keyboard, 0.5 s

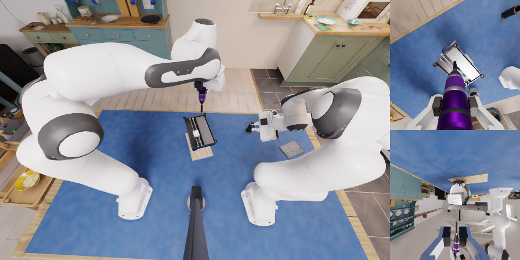R 369 713 495, -86 48 17, -19 1 -98, 12. L 37 461 546, 1 100 1, 89 -1 -46, 37. Camera 901, 0 83 55, 100 0 0

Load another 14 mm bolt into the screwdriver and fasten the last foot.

R> d110 f36 s21 k3 q1 l19 L> a93 f37 w9 x37
